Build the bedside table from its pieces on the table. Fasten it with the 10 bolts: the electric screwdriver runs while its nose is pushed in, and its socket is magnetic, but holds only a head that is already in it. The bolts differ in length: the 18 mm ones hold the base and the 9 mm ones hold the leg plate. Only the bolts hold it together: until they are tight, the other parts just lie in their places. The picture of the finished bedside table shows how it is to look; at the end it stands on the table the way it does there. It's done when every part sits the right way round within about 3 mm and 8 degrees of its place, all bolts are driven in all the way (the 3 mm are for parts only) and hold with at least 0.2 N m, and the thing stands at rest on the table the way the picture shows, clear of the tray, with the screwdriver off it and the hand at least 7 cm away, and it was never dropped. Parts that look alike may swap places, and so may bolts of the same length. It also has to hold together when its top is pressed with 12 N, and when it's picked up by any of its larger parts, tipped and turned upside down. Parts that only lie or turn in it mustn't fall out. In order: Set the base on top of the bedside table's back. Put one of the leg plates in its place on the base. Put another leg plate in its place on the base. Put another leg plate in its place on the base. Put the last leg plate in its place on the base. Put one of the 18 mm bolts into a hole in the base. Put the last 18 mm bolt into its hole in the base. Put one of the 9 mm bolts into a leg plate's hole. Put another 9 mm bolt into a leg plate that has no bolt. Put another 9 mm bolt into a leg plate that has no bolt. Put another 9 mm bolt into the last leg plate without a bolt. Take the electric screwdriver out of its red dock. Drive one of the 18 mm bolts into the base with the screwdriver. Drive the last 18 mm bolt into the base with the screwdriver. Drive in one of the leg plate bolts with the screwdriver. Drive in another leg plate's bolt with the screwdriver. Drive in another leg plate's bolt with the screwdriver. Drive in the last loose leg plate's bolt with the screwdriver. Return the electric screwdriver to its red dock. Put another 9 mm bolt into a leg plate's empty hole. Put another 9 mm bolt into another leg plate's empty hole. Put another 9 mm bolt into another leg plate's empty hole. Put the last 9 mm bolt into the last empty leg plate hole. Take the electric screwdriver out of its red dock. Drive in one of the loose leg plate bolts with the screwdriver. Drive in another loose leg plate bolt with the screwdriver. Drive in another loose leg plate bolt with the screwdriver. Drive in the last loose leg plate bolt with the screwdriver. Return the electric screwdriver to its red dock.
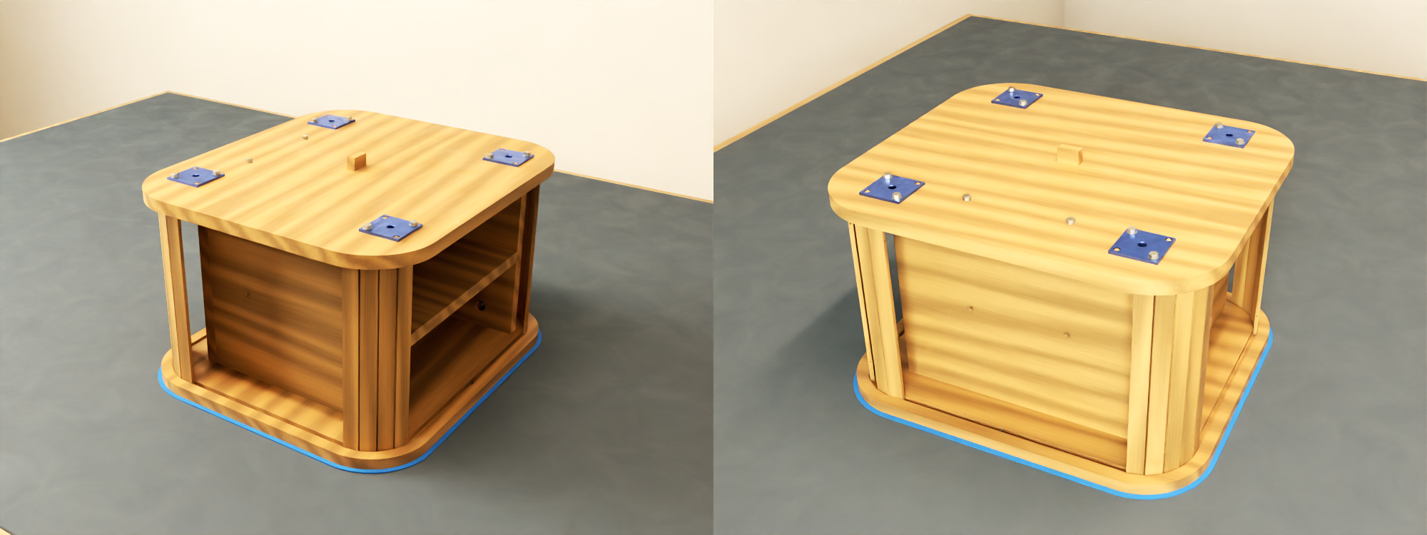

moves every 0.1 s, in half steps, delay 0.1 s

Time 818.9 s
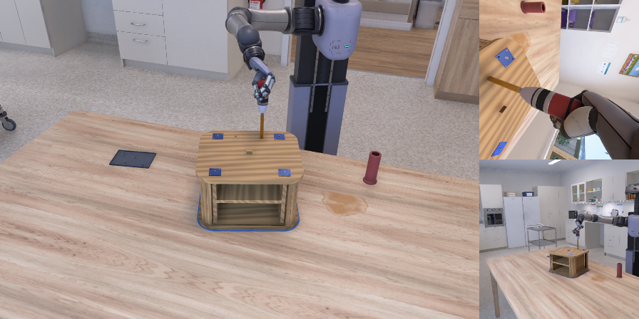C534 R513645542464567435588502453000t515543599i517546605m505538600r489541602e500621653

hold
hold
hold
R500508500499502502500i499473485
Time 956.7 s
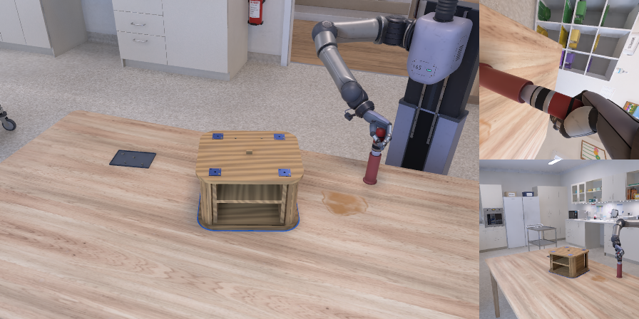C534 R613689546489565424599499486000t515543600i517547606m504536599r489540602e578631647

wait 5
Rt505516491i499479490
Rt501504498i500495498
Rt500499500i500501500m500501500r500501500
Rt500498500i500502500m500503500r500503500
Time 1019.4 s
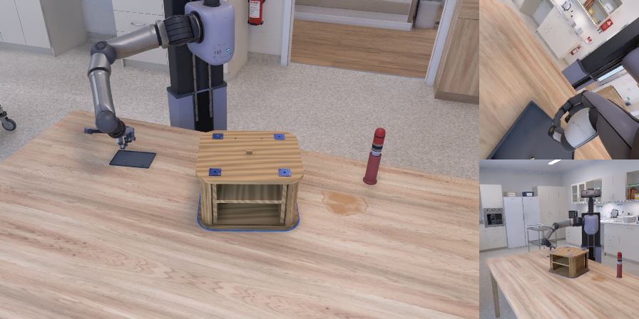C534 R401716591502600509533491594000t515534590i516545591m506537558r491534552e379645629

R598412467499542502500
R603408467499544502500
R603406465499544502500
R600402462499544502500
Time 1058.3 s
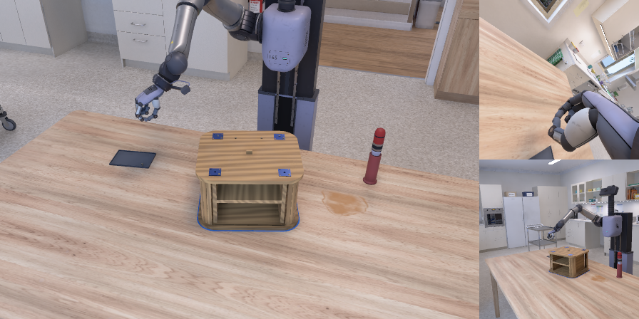C534 R433671547491599496414490450000t515534590i516545591m505536559r491535553e473592624

B520549499
B517541500
B513532500
B509521500
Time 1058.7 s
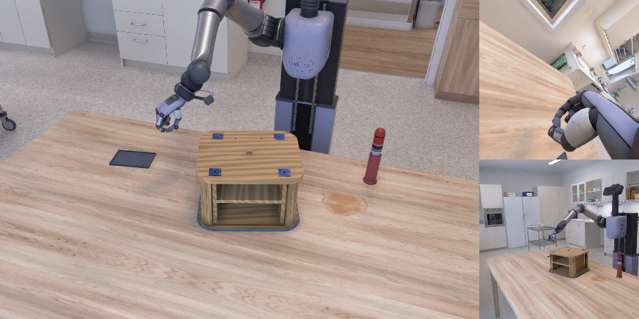C534 R451671532491599496414490451000t515534590i516545591m505536559r491535553e488592611

B504510500
hold
hold
hold
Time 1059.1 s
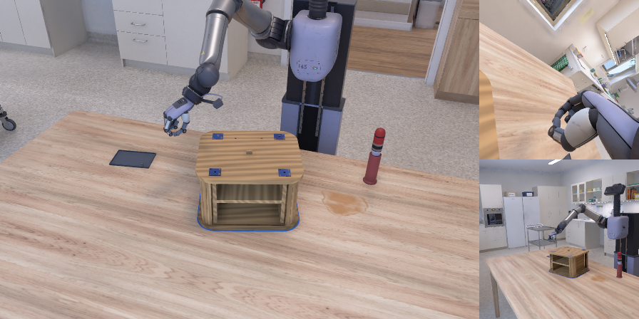C534 R452671531491599496414490451000t515534590i516545591m505536559r491535553e490592610

hold
hold
hold
hold
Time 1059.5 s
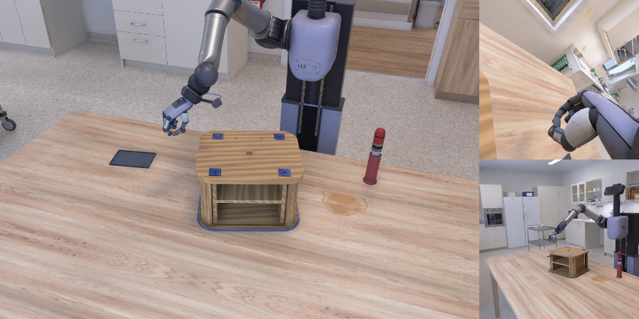C534 R452671530491599496414490450000t515534590i516545591m505536559r491535553e490593609

hold
hold
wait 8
R507500496500498500500
R516502488501496498500
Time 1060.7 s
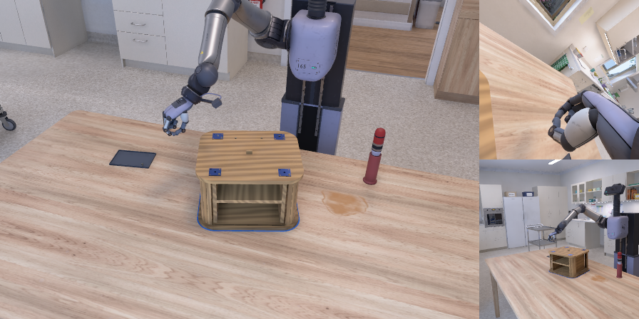C534 R452671530491600496414490450000t515534590i516545591m505536559r491535553e490593609

R535510472503492497500
R556520455504486495500
R576530438506480493500
R590534423504476493500
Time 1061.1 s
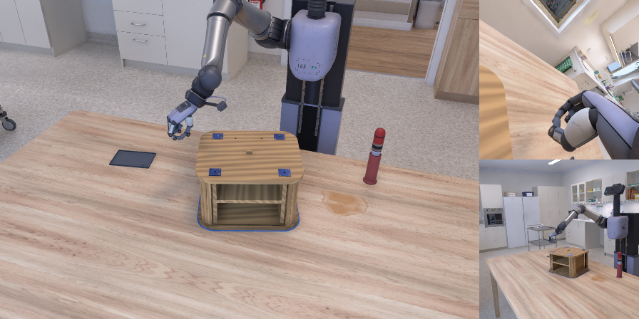C534 R459674525494600497417493445000t515534590i516545591m505536559r491535553e492595605

R595538419505476491500
R594538418505476491500e525560447
R580532431504480493500
R560524450504484495500
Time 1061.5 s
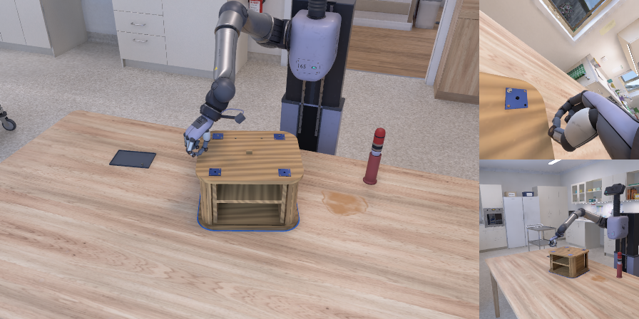C534 R474680512499600500424499435000t515534590i516545591m505536559r491535553e496604597

R537514471
hold
hold
R504498499
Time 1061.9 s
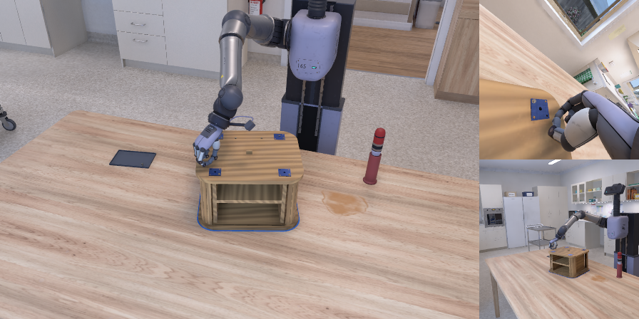C534 R478682508500600501427500432000t515534590i516545591m505536559r491535553e498607594

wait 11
R504498499
R507498496
R513500489
R519504483
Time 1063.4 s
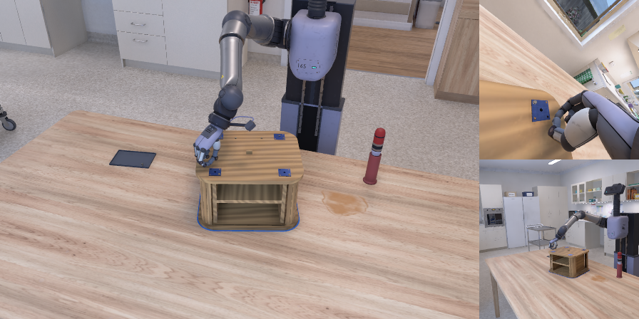C534 R478682508500600500427500432000t515534590i516545591m505536559r491535553e498608594

R522508479500498500500
R520508479
R517508484
R511508491
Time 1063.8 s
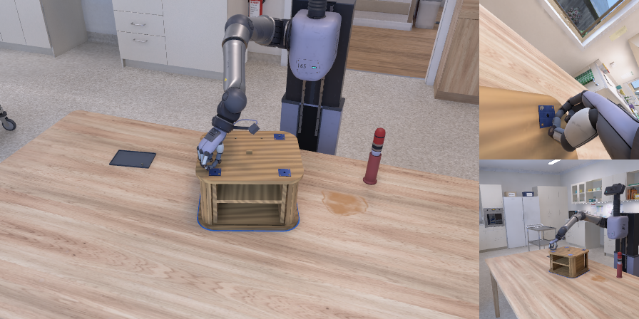C534 R481684505500600501428501431000t515534590i516545591m505536559r491535553e501611591

hold
R502504499
hold
hold
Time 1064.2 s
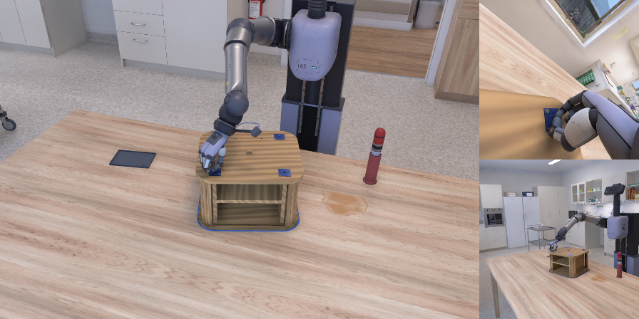C534 R482685504500600501428500431000t515534590i516545591m505536559r491535553e501613591

hold
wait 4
Rt500499500i500501500
Rt500498500i500502500
Rt500496500i500504500
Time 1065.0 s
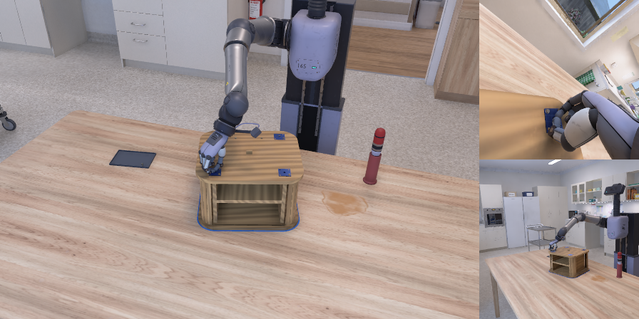C534 R482685503500600501428500431000t515533590i516546591m505536559r491535553e501613590

Rt500494500i499506500m500500501r500500501
Rm500500502r500499502
Rt500496500m500500503
Ri500502500m500500502r500500502
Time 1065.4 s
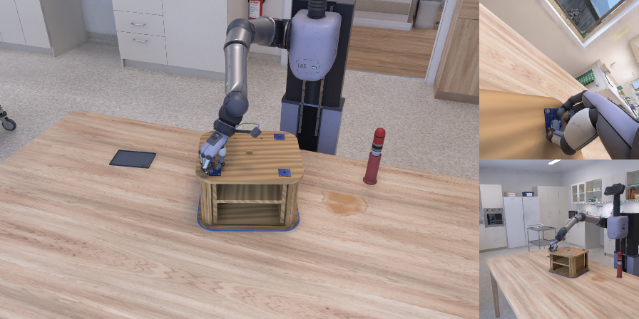C534 R482685503500600501428500431005t515527590i515552591m505536562r491534555e501613590

hold
Rm500500501
hold
Rt500499500
R503494503
R503490503t500498500i500502500
R502484509506500502500
R502480515512500503500t500498500i500503500
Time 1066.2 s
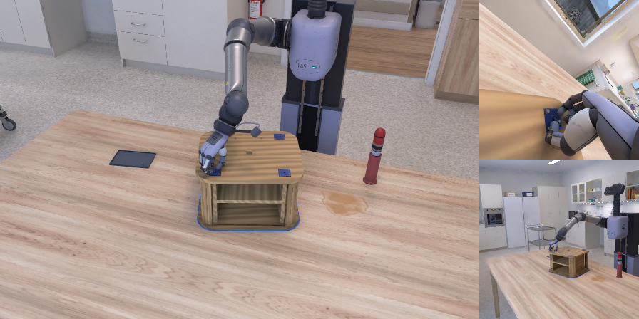C534 R482684504500600501428500431007t515525590i515553591m505536562r491534555e501612591

R502480523519500507500i499502500
R502486530524500509500t500498500
R502490530524500509500
R502492523521500508500
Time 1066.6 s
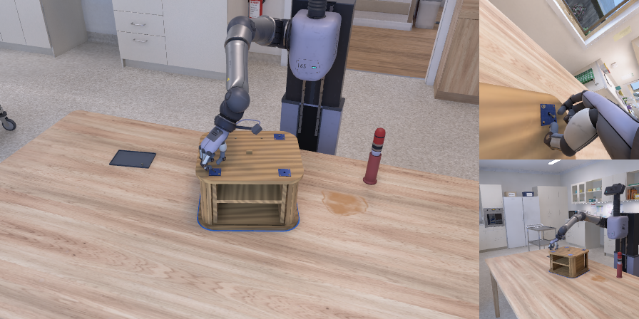C534 R482682507497599510428505431010t515524590i514556591m505536562r491534555e502611591

R502494515
hold
hold
hold
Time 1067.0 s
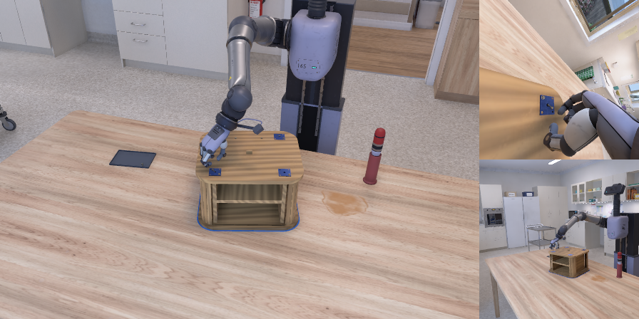C534 R482681510494598518427508432011t515523590i514556591m505536562r491534555e503611590

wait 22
R501500502500498500500
R502502501500496500500
R502506501500494500500
R502508499501494502500
R502508499501494502500
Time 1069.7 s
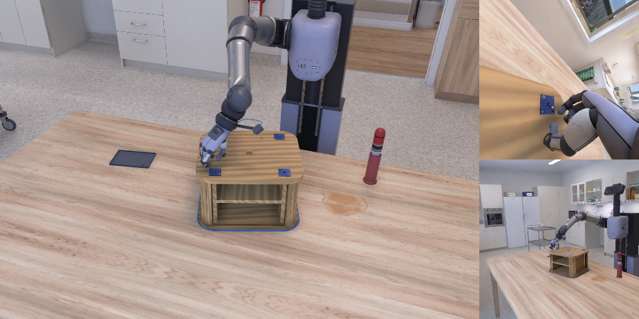C534 R482682510494598518429508430011t515523590i514556591m505536562r491534555e503611590

R502506499
R502504499500498500500
R505502497
R507500496
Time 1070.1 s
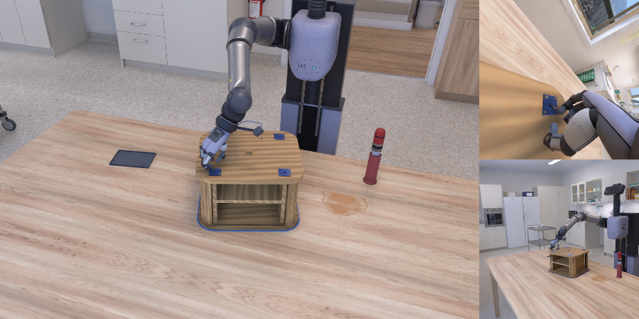C534 R482683509492598518430508429011t515523590i514556591m505536562r491534555e503612590

R509498496
R509496496
hold
R507496498
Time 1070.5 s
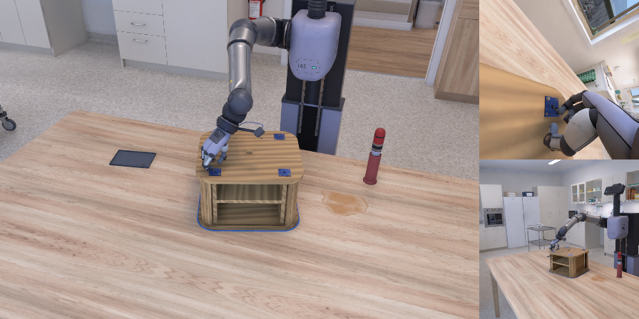C534 R483683508493598518430508429011t515523590i514556591m505536562r491534555e504613589

R507498496
R507498496
R509498496
R509498496
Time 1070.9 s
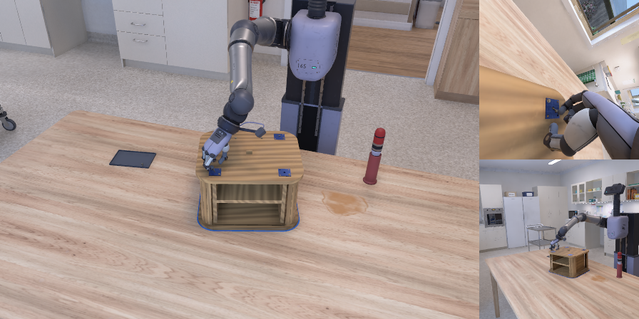C534 R483683508493598518430508429011t515523590i514556591m505536562r491534555e505613589

R509498496
R509498496
R510500494
hold
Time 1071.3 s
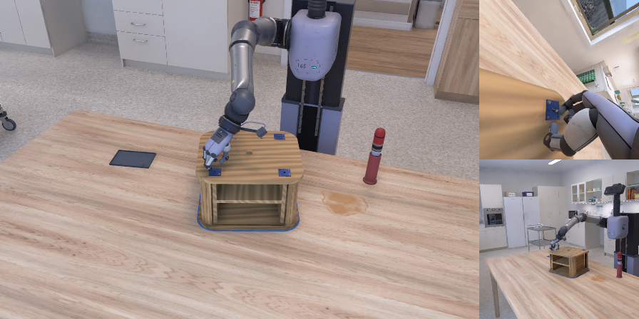C534 R484683507493598518430508429010t515523590i514556591m505536562r491534555e505614589

R509502496
R509504496
R509502496i500501502
R507500498
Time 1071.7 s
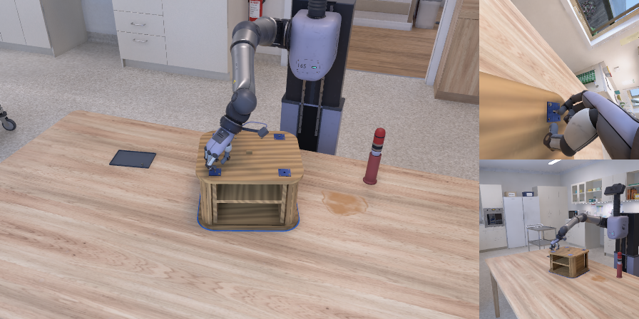C534 R485682506492598517430507429010t515523590i515555591m505536562r491534555e506614588

R501498502
R495496509
R487492517
R481488522i500500499e475480516
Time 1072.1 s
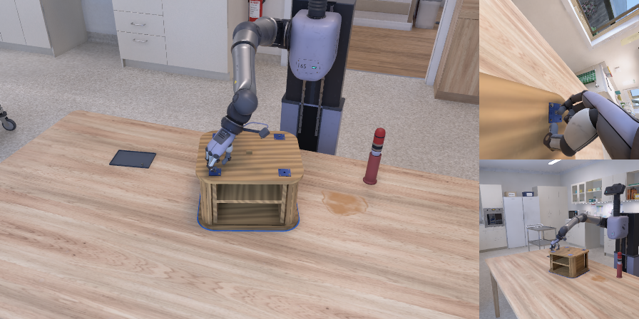C534 R485682507493598518430508429011t515523590i515556593m505536562r491534555e506613589

R481490524
R484492518
R490496512
hold
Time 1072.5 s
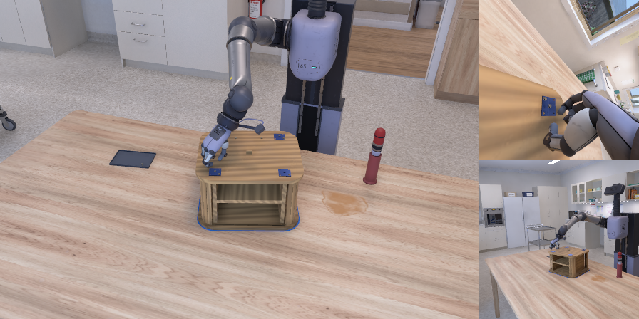C534 R482681510493598518430508429011t515523590i515556592m505536562r491534555e502611591

R499496504
hold
hold
hold
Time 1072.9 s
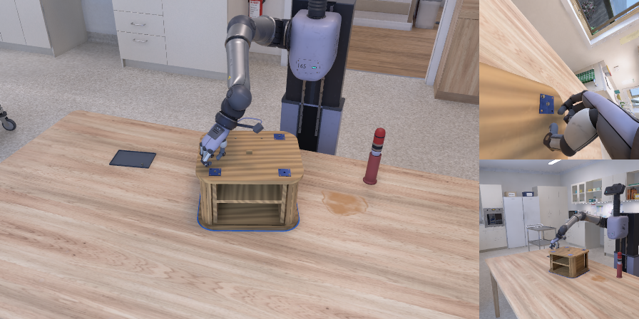C534 R481681510493598518430508429011t515523590i515556592m505536562r491534555e502610591

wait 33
R502494501t500501500i500499500
R501484502t500503499i500496498m500500499r500500499
R501466502t500508498i501492497m500500498r500500498
R504436501t501515494i502486493m500500497
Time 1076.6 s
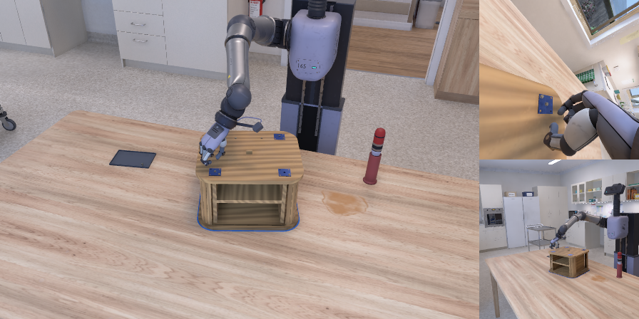C534 R481679510493598518430508429006t515526589i515553590m505536562r491534555e502609591

R504410501t501514494i502488494m500500497r500500498
R502394501t503516492i503487493m500500497r500500498
R502394501t502509496i502492497m500500497r500500498
R502412501t499493503i498506505m500500499r501500500
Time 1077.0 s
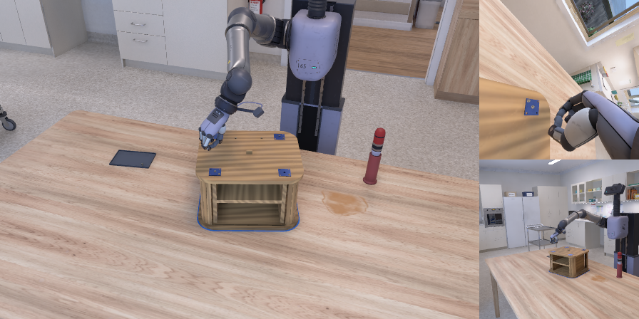C534 R481663510492598518430508429000t515535587i516545588m506536557r491534552e502604594

R504436501t499492503m500500505r501499503
R503464503
Rt500496502r500500503
Ri500501500
